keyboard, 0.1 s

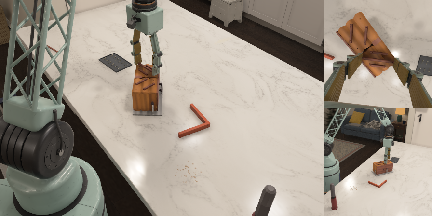R -64 686 1076, 0 100 1, -69 -1 73, 98. Base. Camera 822, 0 65 76, 100 0 0

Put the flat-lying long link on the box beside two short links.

> f1 w1 x5
